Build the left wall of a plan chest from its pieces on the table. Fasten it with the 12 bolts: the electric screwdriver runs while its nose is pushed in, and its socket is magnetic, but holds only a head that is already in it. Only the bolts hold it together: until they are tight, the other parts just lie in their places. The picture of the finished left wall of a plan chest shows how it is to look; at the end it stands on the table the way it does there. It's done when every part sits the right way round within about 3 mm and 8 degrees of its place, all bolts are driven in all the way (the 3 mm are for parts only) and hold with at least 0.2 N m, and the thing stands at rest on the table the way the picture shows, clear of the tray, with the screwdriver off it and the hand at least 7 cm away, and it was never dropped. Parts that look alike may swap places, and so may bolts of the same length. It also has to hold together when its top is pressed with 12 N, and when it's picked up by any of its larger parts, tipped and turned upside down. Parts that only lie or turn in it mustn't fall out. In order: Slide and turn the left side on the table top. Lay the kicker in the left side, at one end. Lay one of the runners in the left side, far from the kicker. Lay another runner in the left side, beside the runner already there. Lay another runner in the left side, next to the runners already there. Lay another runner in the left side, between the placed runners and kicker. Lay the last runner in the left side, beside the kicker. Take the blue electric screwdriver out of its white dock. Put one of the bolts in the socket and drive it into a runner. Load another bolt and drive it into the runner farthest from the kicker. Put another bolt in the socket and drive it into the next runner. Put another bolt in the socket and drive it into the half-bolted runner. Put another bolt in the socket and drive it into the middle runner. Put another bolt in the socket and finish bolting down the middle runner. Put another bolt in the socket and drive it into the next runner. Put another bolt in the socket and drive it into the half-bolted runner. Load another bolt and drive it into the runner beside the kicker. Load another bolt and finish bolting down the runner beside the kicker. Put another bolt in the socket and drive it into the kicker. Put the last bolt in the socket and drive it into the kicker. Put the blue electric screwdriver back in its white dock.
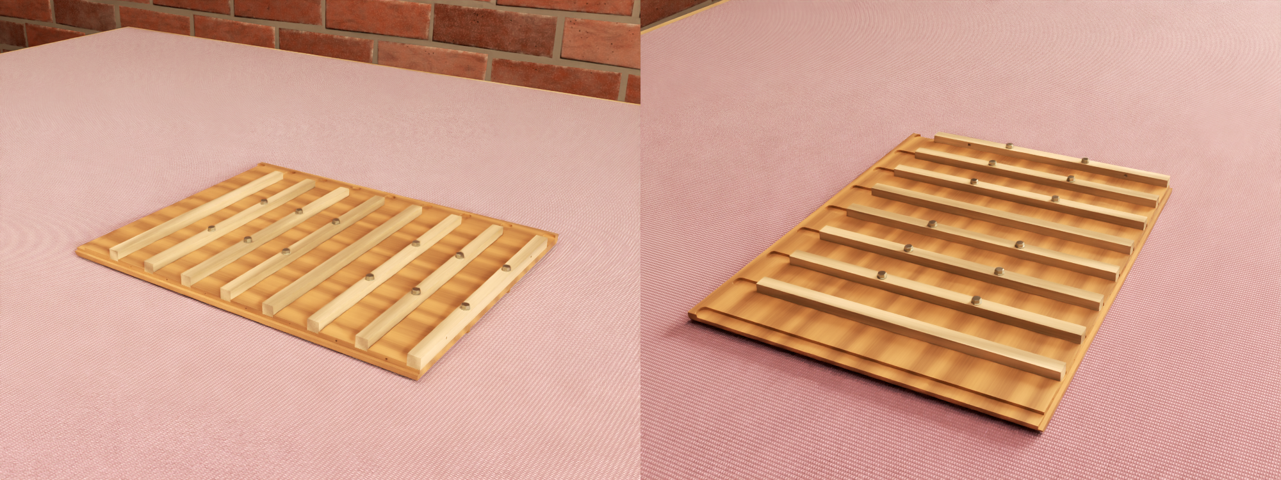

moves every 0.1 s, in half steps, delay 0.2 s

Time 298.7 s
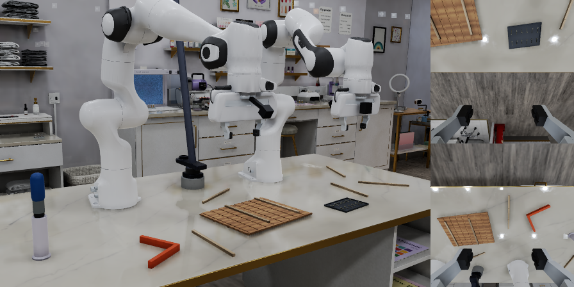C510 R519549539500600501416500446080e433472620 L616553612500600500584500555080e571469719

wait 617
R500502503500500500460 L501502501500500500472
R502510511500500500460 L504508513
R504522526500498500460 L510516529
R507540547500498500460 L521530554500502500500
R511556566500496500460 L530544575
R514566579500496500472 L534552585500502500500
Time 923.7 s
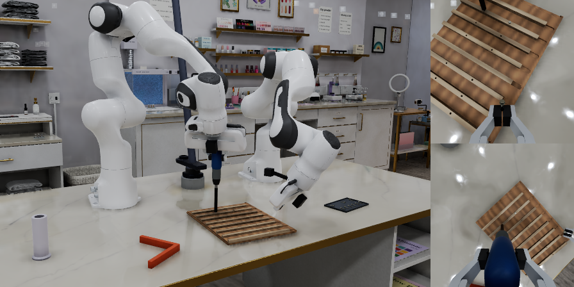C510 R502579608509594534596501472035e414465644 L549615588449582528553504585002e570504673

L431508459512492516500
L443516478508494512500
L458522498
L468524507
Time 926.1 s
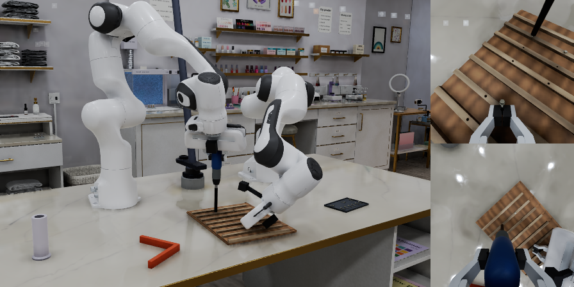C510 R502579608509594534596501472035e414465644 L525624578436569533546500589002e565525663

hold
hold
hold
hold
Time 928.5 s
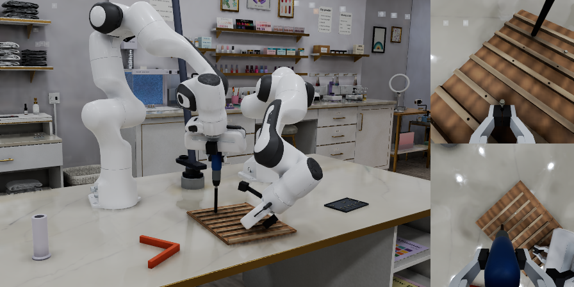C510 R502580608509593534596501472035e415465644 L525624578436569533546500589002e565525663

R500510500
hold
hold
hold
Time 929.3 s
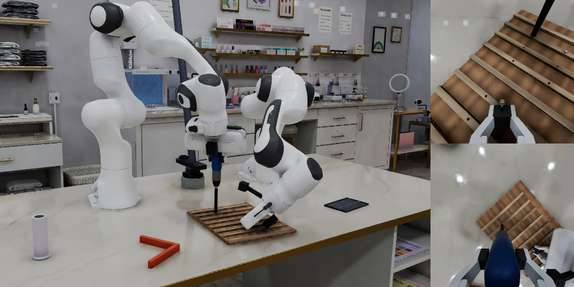C510 R502581608509593535596501472035e415465643 L525624578436569533546500589002e565525663

hold
hold
hold
hold
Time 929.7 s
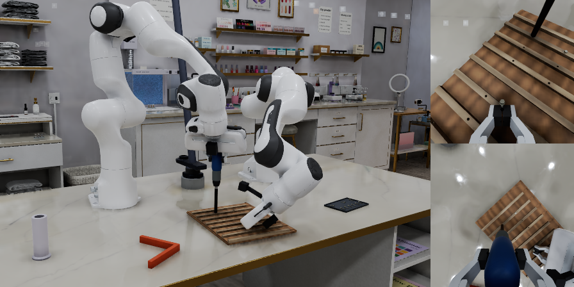C510 R502581608509593534596501472035e415465643 L525624578436569533546500589002e565525663

hold
hold
hold
hold
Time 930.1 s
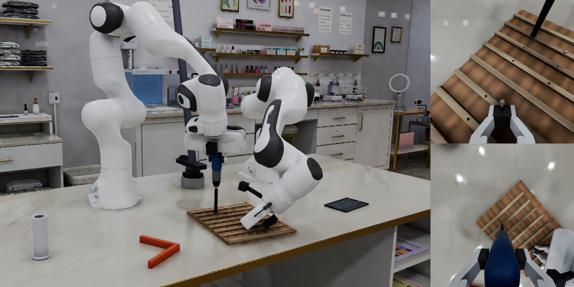C510 R502581608509593534596501472035e415465643 L525624578436569533546500589002e565525663

hold
hold
hold
hold
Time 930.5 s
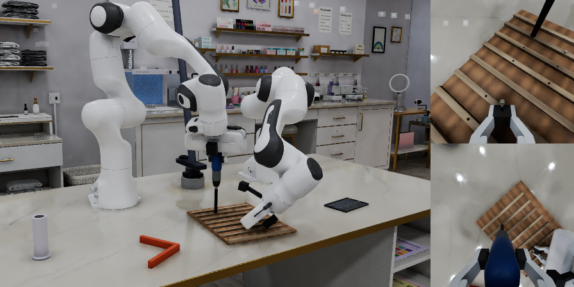C510 R502581608509594534596501473035e415465643 L525624578436569533546500589002e565525663

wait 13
R499506501
R499502501
R500498500
R500494500
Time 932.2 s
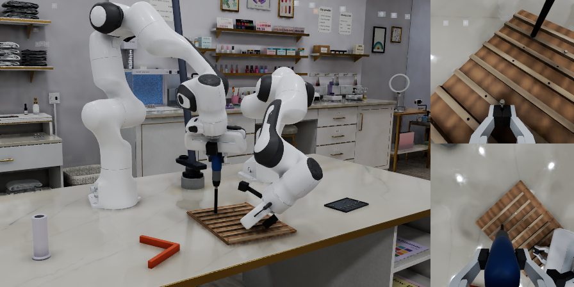C510 R502581608509594534596501472035e415465644 L525624578436569533546500589002e565525663

R500488500
R500482500
R501478499 L498510504
R500484500 L498504504
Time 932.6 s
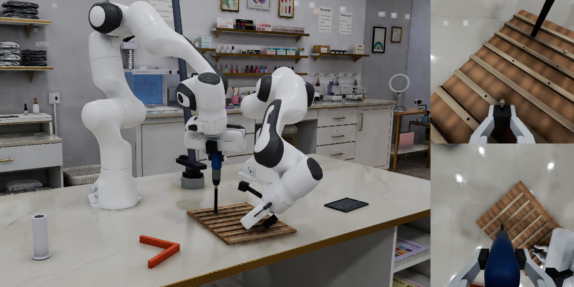C510 R502579608509594534596501472035e414465644 L525624578436569533546500589002e565525663

R500490500 L501496501
R500492500 L507484499
L516470494
L528460489500498500500
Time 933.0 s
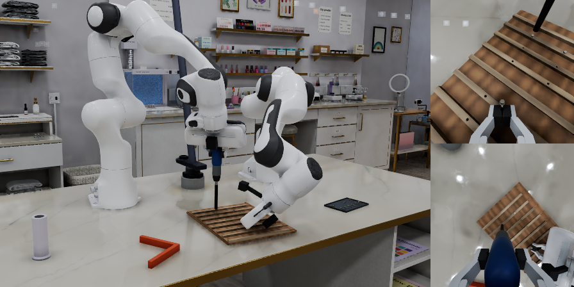C510 R502576608509594534596501472035e412465646 L525623578436569533546499589002e565525663

L534460493503494500500
L539466511504486499500
R500496500 L539476532506478500500
R501490499 L538484549504470502500
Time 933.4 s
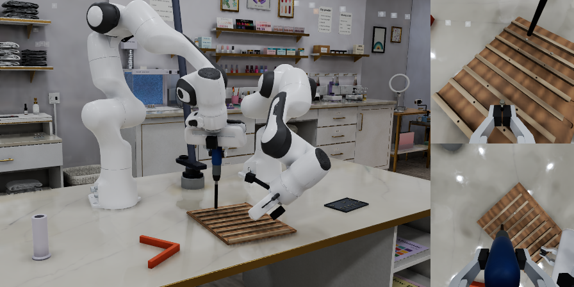C510 R502576608509594534596500472035e412465646 L531616577435569532543499590002e567521664

R507480499 L538488557503464506500
R516466497500500497500 L538486560501462510500
R532452493502498493500 L541484560499460514500
R553440487504498486500 L538484560499460517500e521442548
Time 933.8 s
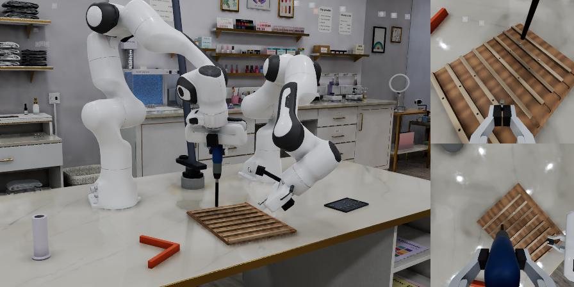C510 R503574608510594534596500472035e412465646 L537613586429567520524497597002e572506672

R572438484505500479500 L538486560497462521500
R584440483506500473500 L534486559497464524500
R589448485507502469500 L534488550497470524500
R584454486507502469500 L522488537497478521500
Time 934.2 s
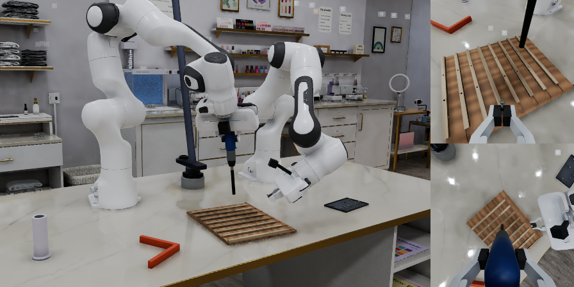C510 R515562605520591537596490473035e412465645 L546609600418556493492500600002e578493682

R569468487506502473500 L513492521498488513500
R546490491505500482500 L504496507500496506500
R527510497503502489500
R513518499502502496500
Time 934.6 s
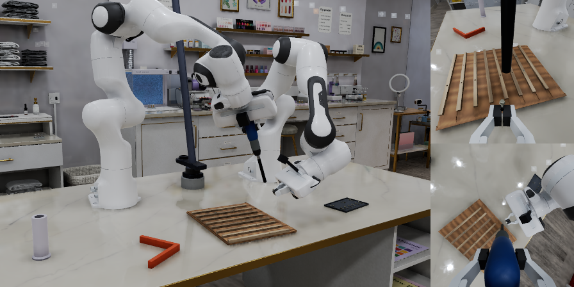C510 R531553603537584540592473471035e418465641 L550607607414546479477500597002e582489688

R506512500
R500506500 L500502500
hold
hold
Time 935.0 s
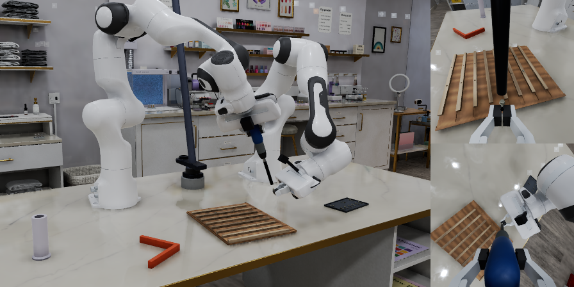C510 R534556602540582541591471470035e421465639 L550607606413546480477500597002e583489688

R500498500
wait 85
R501500499
R503506500
R504512502
R505514503
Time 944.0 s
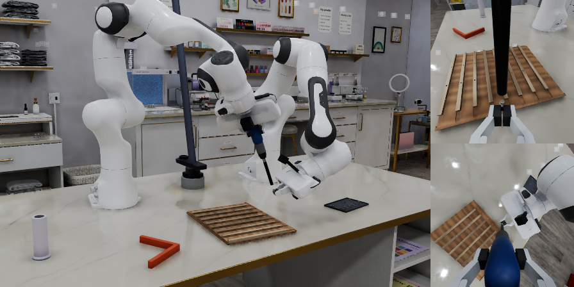C510 R534557602540582541591471470035e421465639 L551607606413546480477500597002e583489688

R506514500
R506512500 L500498500
R504512502
R505512503
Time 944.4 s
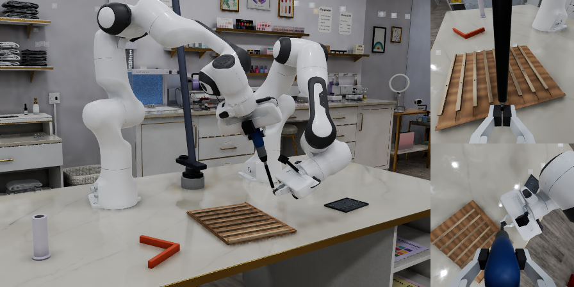C510 R535560603540582541591471470035e423466638 L551607606413546480477500597002e583489688

R505516503
R504514502
R504512502
hold
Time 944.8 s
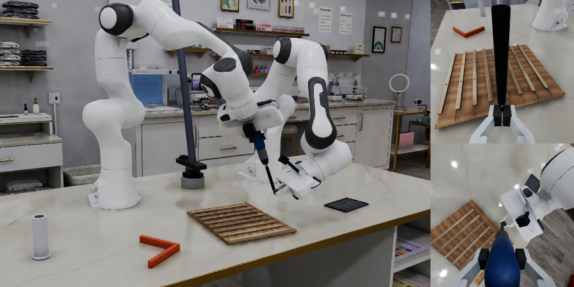C510 R536562603540582541591471470035e425466637 L551608607414546480477500597002e583489688

R501504501
R497494500
R494492500
hold
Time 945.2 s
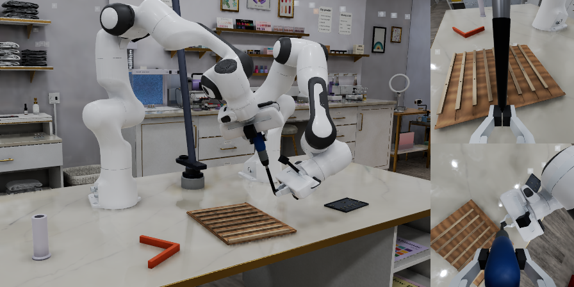C510 R536562603539582541591471471035e425466637 L551608607413546480477500597002e583489688

hold
hold
hold
hold
hold
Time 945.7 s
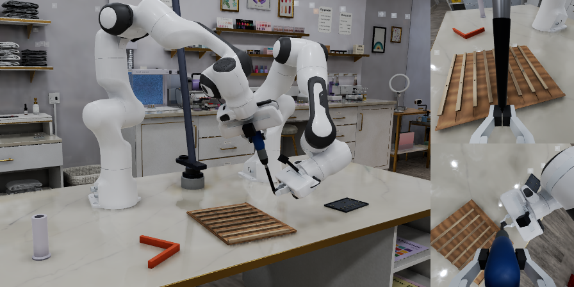C510 R535561603540582540591471470035e424466637 L551607606413546480477500597001e583489688

hold
hold
hold
hold
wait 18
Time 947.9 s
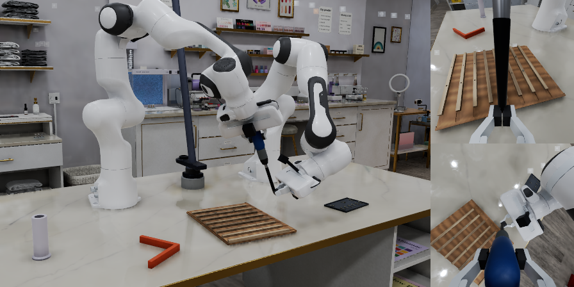C510 R535561603540582540591471470034e424466637 L551607606413546480477500597002e583489688

L500500500500500500518
hold
hold
hold
hold
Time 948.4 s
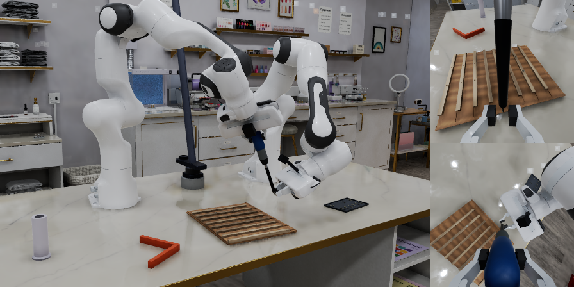C510 R535562603540582541591471470034e424466637 L551607606413546480477500597020e583489688

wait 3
R499498499 L501500501
R496498498 L508496503
R490498498 L518492505
R483500499500506503500 L532486509496502498500
R476502497501514507500 L540484512492506494496
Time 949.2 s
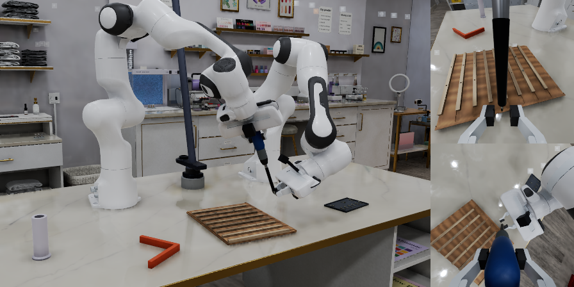C510 R535562603540582541591471470034e424466637 L551607607413546480477500597020e583489688

R476506500499530514500 L546488515478514485500
R479508503499542520500 L544496522466526474495
R481510509499552523500 L542504526454536466500
R481510509500556521500 L538510528448542460500
